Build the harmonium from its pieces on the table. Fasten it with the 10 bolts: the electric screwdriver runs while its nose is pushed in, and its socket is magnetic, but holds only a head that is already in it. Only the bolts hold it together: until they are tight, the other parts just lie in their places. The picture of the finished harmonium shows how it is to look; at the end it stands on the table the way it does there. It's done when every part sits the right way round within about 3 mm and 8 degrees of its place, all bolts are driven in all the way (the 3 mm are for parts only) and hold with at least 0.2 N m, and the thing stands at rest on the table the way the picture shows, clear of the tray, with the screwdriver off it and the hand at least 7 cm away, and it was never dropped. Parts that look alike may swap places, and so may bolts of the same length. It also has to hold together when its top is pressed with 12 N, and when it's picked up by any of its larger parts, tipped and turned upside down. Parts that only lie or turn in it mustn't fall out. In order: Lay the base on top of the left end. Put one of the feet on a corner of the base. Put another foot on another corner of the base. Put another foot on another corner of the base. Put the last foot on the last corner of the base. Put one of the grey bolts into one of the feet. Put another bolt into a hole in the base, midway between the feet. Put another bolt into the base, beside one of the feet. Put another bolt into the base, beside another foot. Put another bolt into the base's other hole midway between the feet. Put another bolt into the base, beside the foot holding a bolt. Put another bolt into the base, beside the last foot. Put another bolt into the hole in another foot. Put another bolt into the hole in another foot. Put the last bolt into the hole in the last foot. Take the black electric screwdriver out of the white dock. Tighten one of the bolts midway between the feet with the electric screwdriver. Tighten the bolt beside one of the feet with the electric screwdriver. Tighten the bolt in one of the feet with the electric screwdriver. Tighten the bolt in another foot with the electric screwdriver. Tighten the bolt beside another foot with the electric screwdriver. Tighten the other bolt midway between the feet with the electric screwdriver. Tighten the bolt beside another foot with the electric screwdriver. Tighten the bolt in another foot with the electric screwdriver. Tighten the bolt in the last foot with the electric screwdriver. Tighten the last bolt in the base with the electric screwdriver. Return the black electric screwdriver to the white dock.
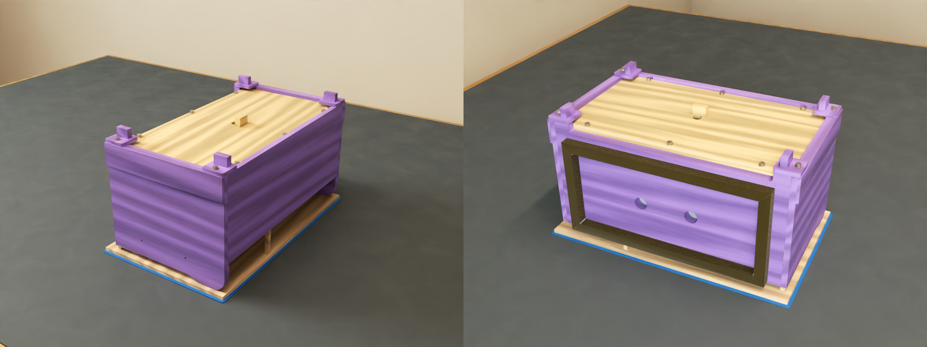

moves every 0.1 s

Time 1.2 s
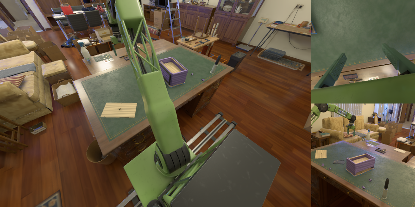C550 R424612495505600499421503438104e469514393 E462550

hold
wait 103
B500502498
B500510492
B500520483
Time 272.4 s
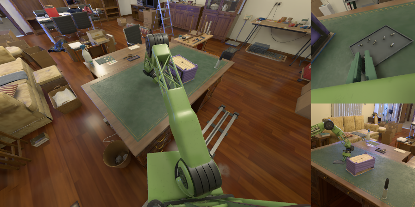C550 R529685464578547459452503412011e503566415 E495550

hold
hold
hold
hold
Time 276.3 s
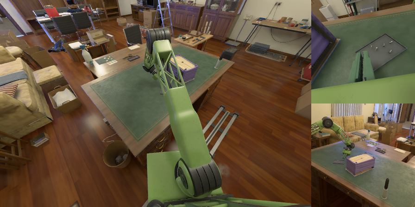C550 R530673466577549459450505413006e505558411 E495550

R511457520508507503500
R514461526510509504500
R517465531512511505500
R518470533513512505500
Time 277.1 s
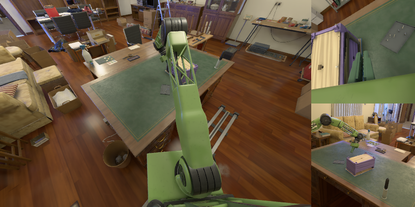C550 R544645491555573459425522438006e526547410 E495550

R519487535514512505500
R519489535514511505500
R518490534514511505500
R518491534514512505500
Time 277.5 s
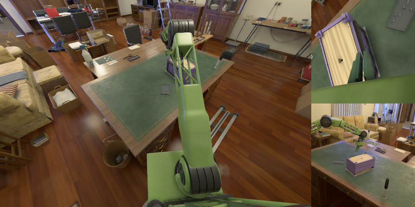C550 R553639506542585467413526457006e536550413 E495550

R518494535514512506500
R519496536514511506500
R519497536514511505500
R518498536514512505500
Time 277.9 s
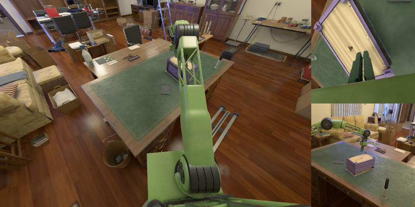C550 R561636520530593479406525479006e545556417 E495550

R517500536514512506500
R518501536514512506500
R519502536515511505500
R519506536514511505500
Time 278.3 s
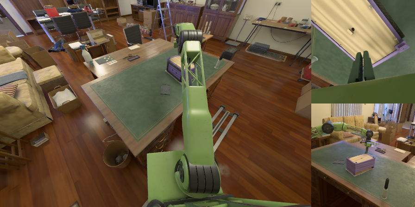C550 R569636535519598494402519501006e553563420 E495550

R518509535514511505500
R515516530512510505500
R511517522509508504500
R507519514506505502500
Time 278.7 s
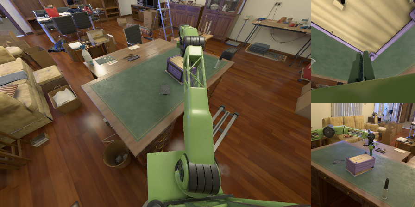C550 R576641547512599508402511518006e559572424 E495550

R502517507
R500510502
R500507500
R500505500
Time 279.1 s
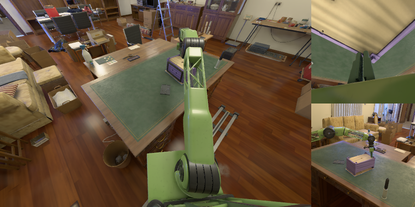C550 R577646549512599510402510520006e559574424 E495550

R500502500
hold
hold
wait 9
R500502499
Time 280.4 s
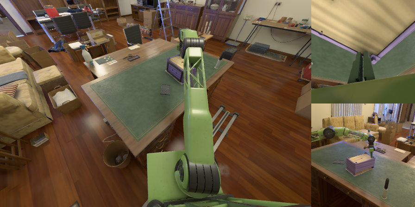C550 R577647549512599510402510519006e559574425 E495550

R500503499501500500500
R500502500
R500501501
R500503501
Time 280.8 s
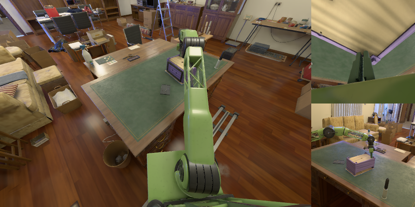C550 R577648549512599511402510520006e559573424 E495550

hold
R500502501
R499502501
R499502500501500500500
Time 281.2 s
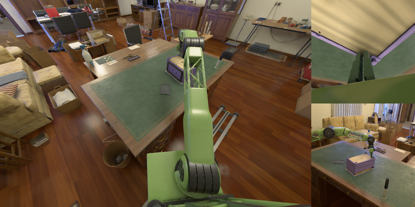C550 R577648549512599511402510520006e559573424 E495550

R499500499502500500500
R500500499503500500500
R500501500503500499500
R501500500502500499500
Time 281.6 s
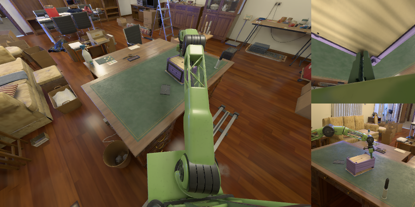C550 R577649549512598515402509520005e559569423 E495550

R500500500
hold
hold
hold
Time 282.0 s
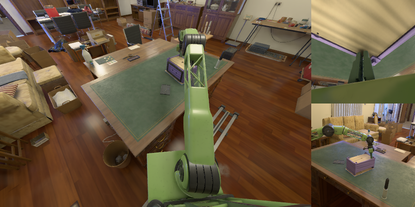C550 R577649549513598515402510520005e559568422 E495550

hold
hold
hold
hold
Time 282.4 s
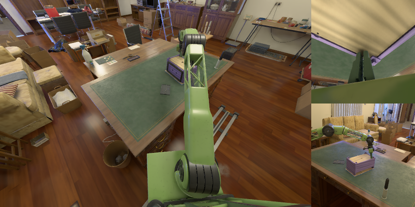C550 R577649549513598515402510520005e559568422 E495550

R500500500500500500514
R500500500500500500505
hold
hold
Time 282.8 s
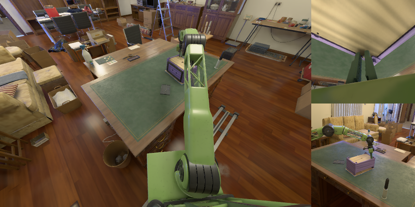C550 R577649549513598515402510520011e559568422 E495550

R500499500
R500495500
R500490499
R499485498500499499500
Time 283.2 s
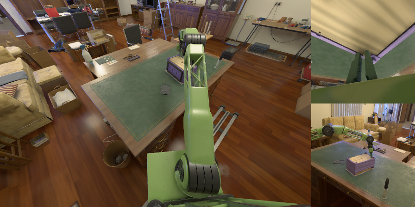C550 R577646548513598515402510520011e559567422 E495550

R497482493498496498500
R491481481495489493500
R486483469492482488503
R482486462491478485500
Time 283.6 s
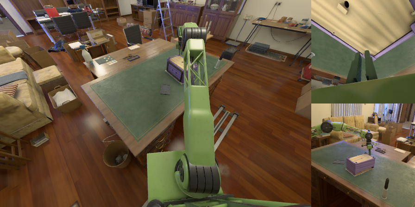C550 R574640543518597513402517508012e554557417 E495550

R484492460489476484500
R482496459489475483500
R482498459489475483500
R482501459489475483500
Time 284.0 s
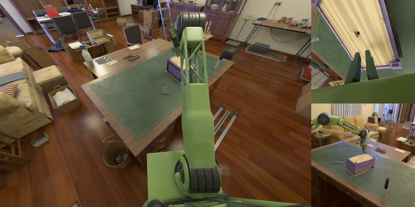C550 R566636528537592509413538470014e543540407 E495550

R482504459488475483500
R482505459488475483500
R481505459489475483500
R481507460489476484500
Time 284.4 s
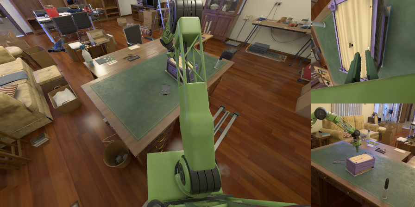C550 R556637509557581514447550431014e532528398 E495550

R481509460489476484500
R481511460489476483500
R481512460489475483500
R481515461489475484500
